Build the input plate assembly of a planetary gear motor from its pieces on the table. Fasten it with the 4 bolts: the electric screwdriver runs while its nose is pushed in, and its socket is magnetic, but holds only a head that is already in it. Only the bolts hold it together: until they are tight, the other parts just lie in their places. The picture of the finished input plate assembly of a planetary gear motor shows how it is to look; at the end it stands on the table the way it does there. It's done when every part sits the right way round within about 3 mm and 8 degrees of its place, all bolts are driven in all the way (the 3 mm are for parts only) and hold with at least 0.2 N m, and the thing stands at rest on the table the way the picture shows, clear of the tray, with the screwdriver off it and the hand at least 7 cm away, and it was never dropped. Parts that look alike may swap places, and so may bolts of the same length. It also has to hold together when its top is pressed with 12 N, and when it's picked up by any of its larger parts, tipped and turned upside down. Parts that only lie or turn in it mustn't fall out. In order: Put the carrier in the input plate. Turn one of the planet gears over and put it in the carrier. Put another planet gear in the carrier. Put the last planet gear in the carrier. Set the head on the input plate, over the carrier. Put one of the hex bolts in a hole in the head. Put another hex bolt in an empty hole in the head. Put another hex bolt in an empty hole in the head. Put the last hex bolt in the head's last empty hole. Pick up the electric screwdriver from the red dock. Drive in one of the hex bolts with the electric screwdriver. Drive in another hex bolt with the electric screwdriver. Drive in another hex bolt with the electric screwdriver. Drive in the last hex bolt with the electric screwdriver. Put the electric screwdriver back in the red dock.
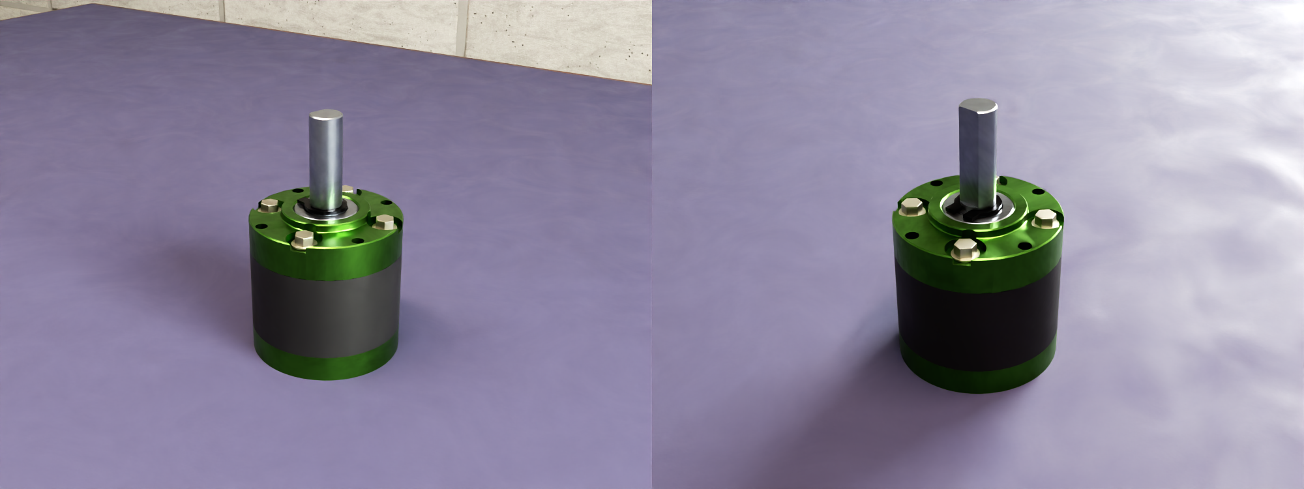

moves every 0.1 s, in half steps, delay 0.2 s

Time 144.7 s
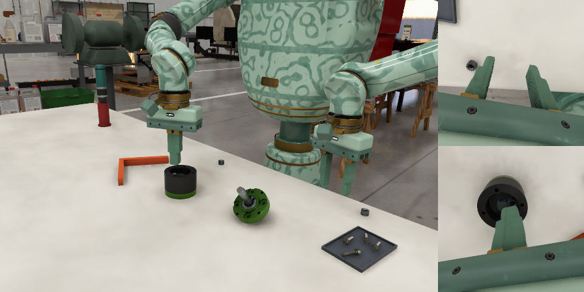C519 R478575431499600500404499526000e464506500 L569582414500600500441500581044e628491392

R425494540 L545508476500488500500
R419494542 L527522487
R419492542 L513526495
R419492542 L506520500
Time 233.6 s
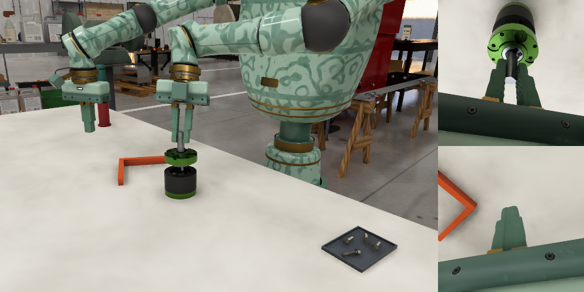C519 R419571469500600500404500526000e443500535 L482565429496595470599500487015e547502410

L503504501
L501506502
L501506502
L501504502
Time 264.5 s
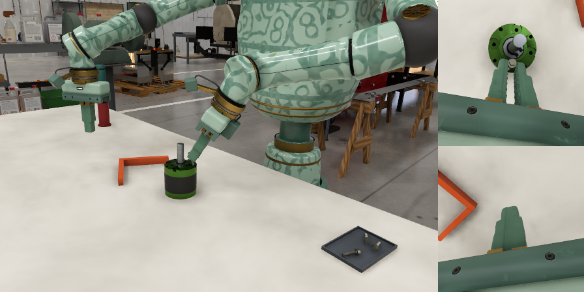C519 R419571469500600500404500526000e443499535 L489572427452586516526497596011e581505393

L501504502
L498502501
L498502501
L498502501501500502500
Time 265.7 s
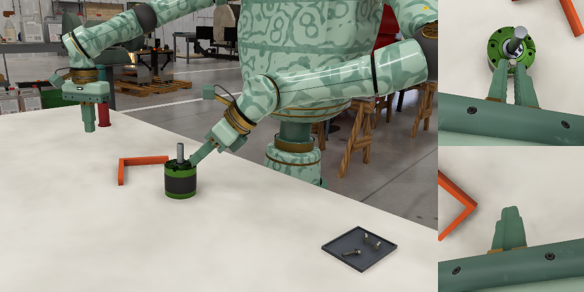C519 R419571469500600500404500526000e443499535 L490573427432570521527497596011e592511394

hold
L503500501
L503500501500500500500
hold
hold
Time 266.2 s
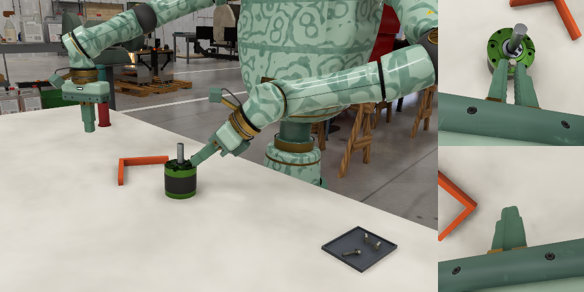C519 R419571469500600500404500526000e443499535 L490574427430568522527497596011e594512395

hold
hold
hold
hold
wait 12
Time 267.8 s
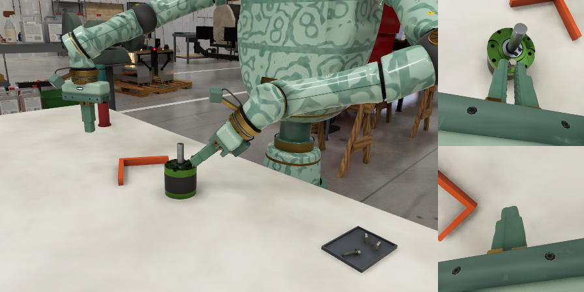C519 R419571469500600500404500526000e443499535 L490574427429567522527497596011e594512395

hold
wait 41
L503502501
L503506501
L503508501
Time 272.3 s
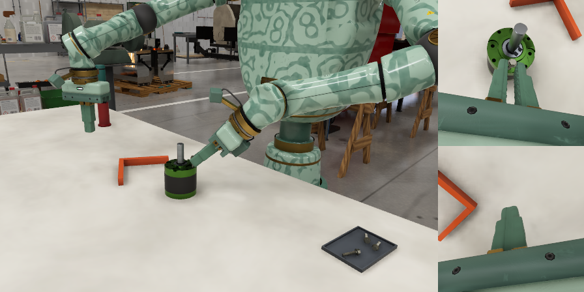C519 R419571469500600500404500526000e443499535 L490574427429567522527497596011e594512395

L500508500499500498514
L500506500499500498506
hold
hold
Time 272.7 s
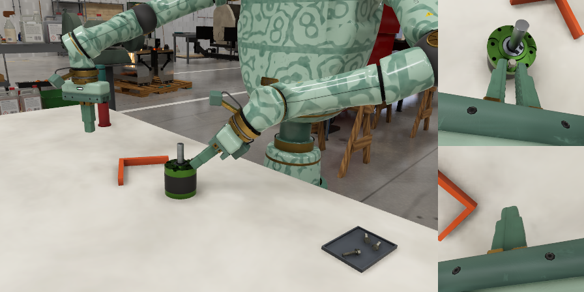C519 R419571469500600500404500526000e443499535 L490576427430568522527497596025e594513396

hold
hold
hold
L506492500494502502500
L511480496484506501500
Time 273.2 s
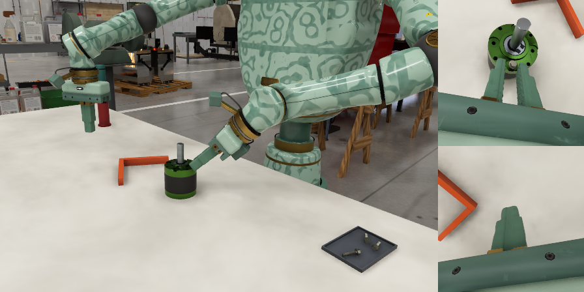C519 R419571469500600500404500526000e443499535 L490576427430568521527498596017e594513395

L521474487472508503500
L532474476461508505518
L545480464453510505500
L553482452445512506500
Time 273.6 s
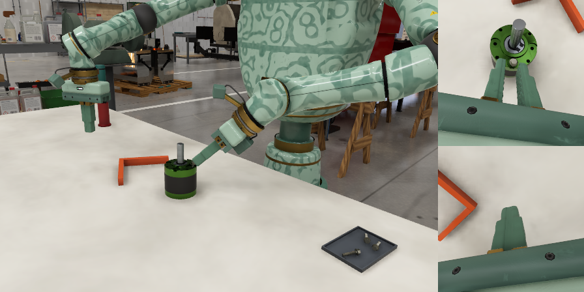C519 R419571469500600500404500526000e443499535 L494572425429569514531513594019e599512395

L560486448442514505500
L561488450442514505500
L552490455446514504500
L542492462454516501500
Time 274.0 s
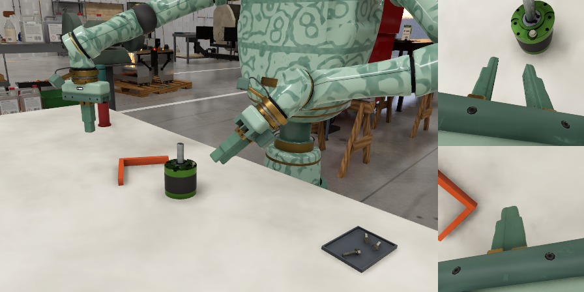C519 R419571469500600500404500526000e443499535 L506568414427568492539551577035e613509395

L541496465453518499500e533478497
L544498462449522499500
L546498461444524498500
L548500462444524496500
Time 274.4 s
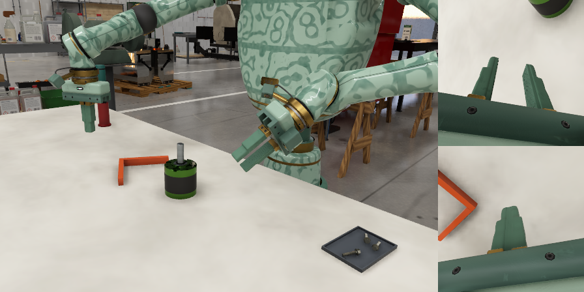C519 R419571469500600500404500526000e443500535 L516567406424561477547575547035e621504395

L548500462444524496500
L548502460446526495500
L547502463447530493500
L547504465447532488500
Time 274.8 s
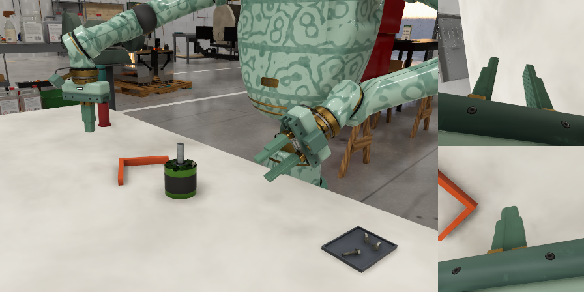C519 R419571469500600500404500526000e443500535 L526567397421552468554584502035e630499396

L545506465449532488500
L547508465451532487500
L549512464451534487500
L550514466451536485500
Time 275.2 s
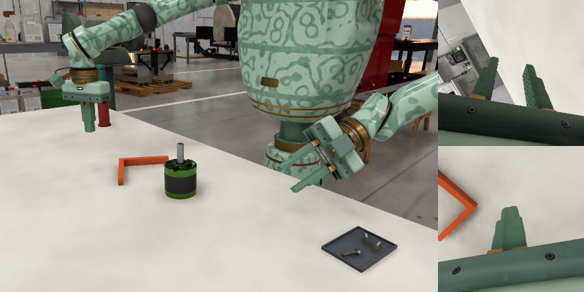C519 R419571469500600500404500526000e443500535 L536568389417546468556571457035e636493397

L550516468452536485500
L548518469456538481500
L548522469457540479500
L547522469459540480500
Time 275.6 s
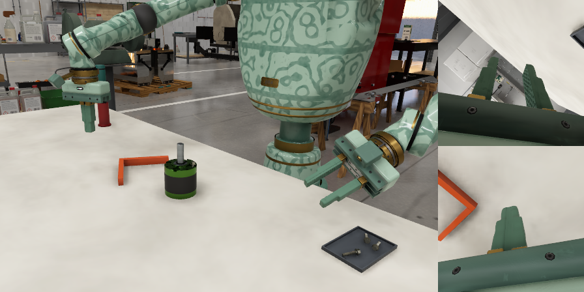C519 R419571469500600500404500526000e443500535 L548572382415546475546542422035e640489398

L541522471461538479500
L533522480464534481500
L525520485475524488500
L519518487487514494500
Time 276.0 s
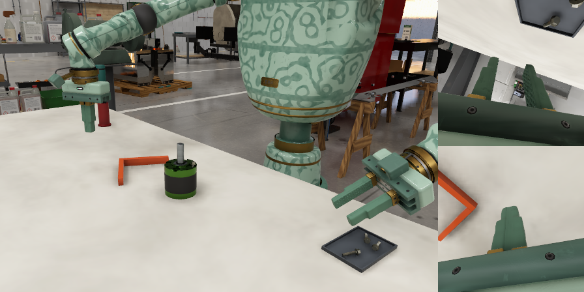C519 R419571469500600500404499526000e443500535 L557577375417553484524510403035e640487397

L514522491495506498500
L509528495
L505524496
L501510497
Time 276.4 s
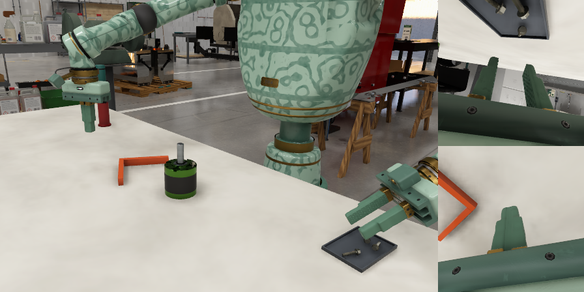C519 R419571469500600500404499526000e443500535 L561582373418555487515499401035e638489397

L502502499
hold
hold
hold
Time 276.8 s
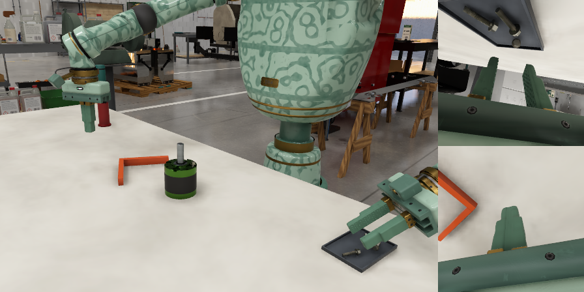C519 R419571469500600500404499526000e443500535 L562584372418555487515500401035e637490397

hold
hold
hold
L500500500
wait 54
L500500500500500500482
L502508499500496500500
L502520499500494500500e489512498
L503524501500494500500
L502520499
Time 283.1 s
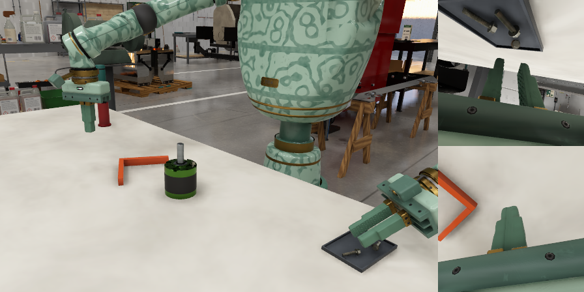C519 R419571469500600500404499526000e443499535 L562586372418555486517500401017e636492397

L501516502
L501510502
L500506500
L500504500
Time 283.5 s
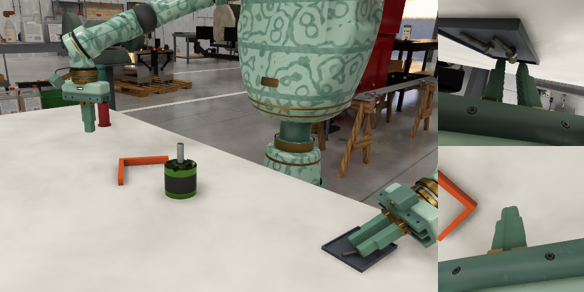C519 R419571469500600500404499526000e443499535 L562590372418555484519500402017e634495397

hold
hold
L502500499500500500484
hold
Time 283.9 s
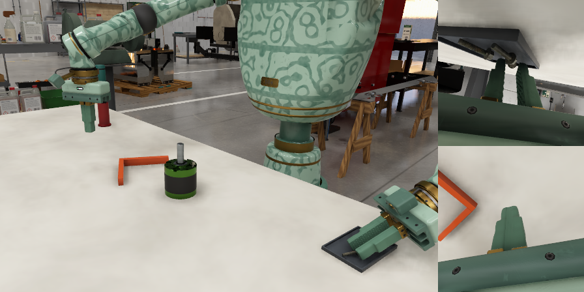C519 R419571469500600500404500526000e443499535 L562591372418555484519500402017e634495397

hold
hold
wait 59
Le492496494
Le485492488
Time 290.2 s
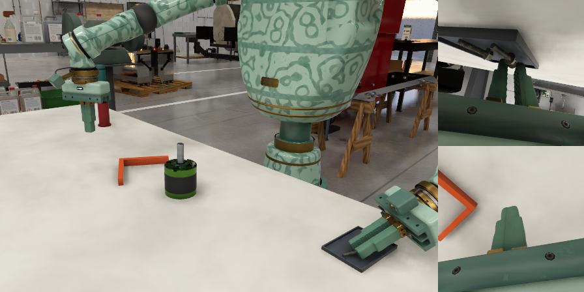C519 R419571469500600500404500526000e443499535 L562591372418555484519500402011e634495397

L498500501e480490486
Le480490486
Le478490486
Le476490485
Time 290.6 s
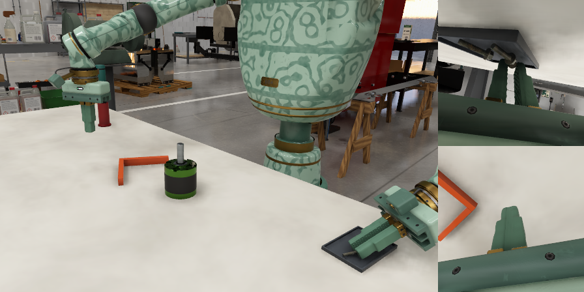C519 R419571469500600500404499526000e443499535 L562591372418555484519500402011e630493394

Le474490486
L500498500e476488485
L497484499e487480487
L495468498
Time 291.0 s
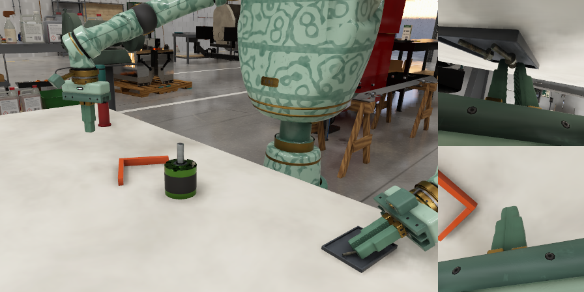C519 R419571469500600500404499526000e443499535 L562591372418555484519500402011e625491391

L486448496506494504500
L472432493511488513500
L458420487520482521500
L446414485526476527500
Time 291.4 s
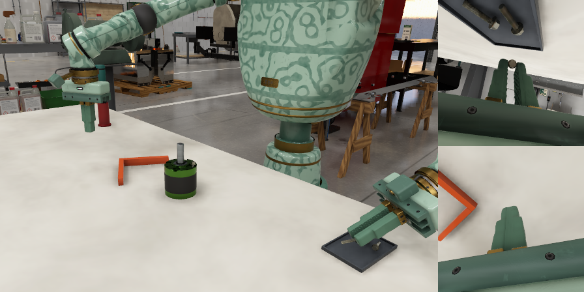C519 R419571469500600500404499526000e443500535 L558580371417553482524504403011e629484391

L441412482527474531500e511480502
L440412480527472531500
L438416479527472529500
L435418478529472530500
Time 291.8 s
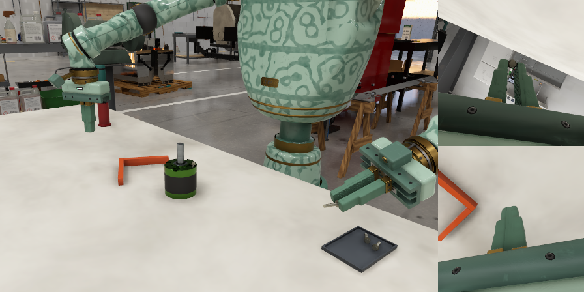C519 R419571469500600500404500526000e443499535 L546561367411539475538530413011e633479392

L435418478531470534500
L437418477533470533500
L437420477535468535500
L439422476536468536500e468496486
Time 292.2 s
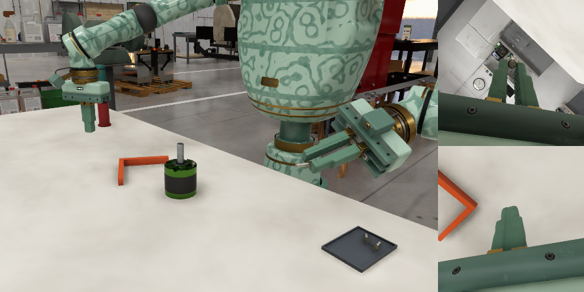C519 R419571469500600500404500526000e443499535 L532543362411525462545559433011e631479391

L444430477536468538500
L449436480538468538500
L453444480538468538500
L455448479538468536500
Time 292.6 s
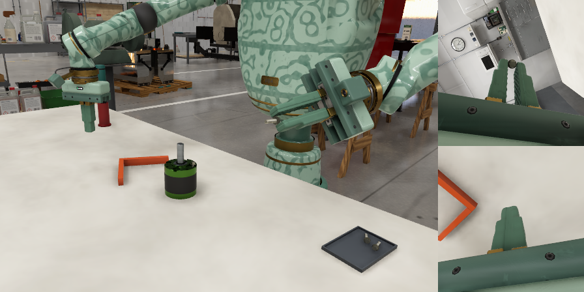C519 R419571469500600500404500526000e443499535 L519528357416513447536586464011e624479388

L456454483539468535500e448506484
L458460487539468535500
L459466491539466535500
L461476497541466534500
